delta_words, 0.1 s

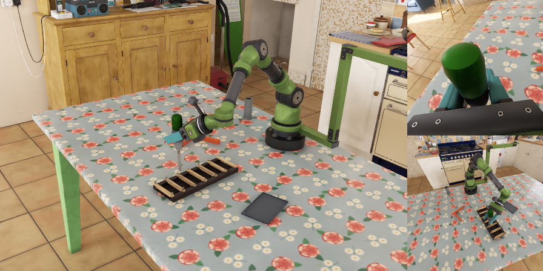R -97 647 1332, -79 51 35, 42 2 91, 42. Camera 814, 1 43 90, 100 -2 0

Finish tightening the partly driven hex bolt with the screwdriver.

R left 1 down 2 away 2 tipaway 2 tipleft 2 close 10
